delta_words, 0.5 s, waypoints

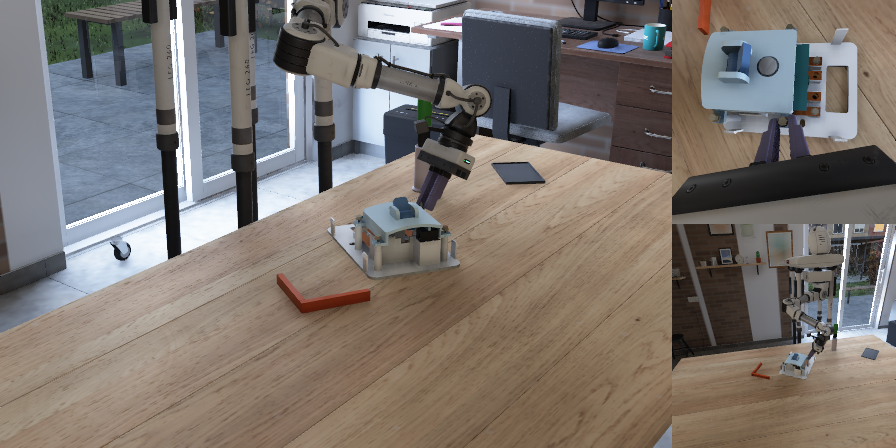R 182 693 1833, -41 87 -28, -56 0 83, 13. Base. Camera 779, 0 37 93, 100 0 0

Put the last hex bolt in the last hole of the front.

R down 5 close 13 B500500500
